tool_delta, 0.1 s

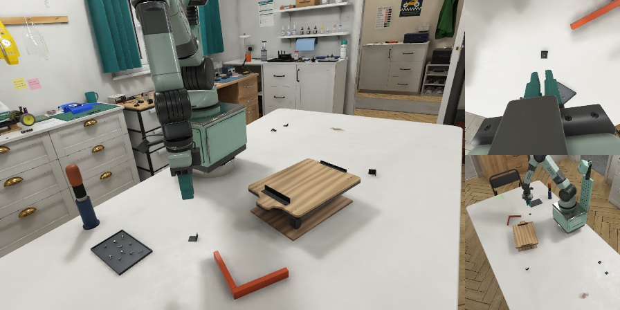R -144 371 614, 0 100 0, 10 0 -99, 12. Camera 517, -3 41 91, 100 8 0

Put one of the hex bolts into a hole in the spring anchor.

R482503499500500519500
